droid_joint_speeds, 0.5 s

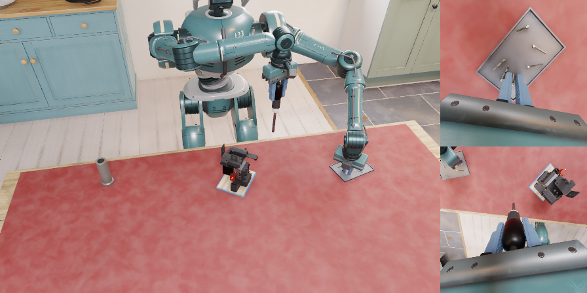R joints 108 -11 -84 76 -73 96 -110, 357 150 324, 0 1 -100, 34 -94 -1, 34. L joints 81 49 -111 67 88 -76 156, 486 425 19, -18 19 -97, 71 70 0, 9. Torso joints 384. Base. Camera 1342 -214 1029, -73 12 -68, 17 99 -1

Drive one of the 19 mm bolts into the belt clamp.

[0.00, 0.00, 0.00, 0.00, 0.00, 0.00, 0.00, 1.00, -0.01, 0.00, 0.00, -0.01, 0.00, 0.00, 0.00, 0.95, 0.000, 0.000, 0.000, 0.000]
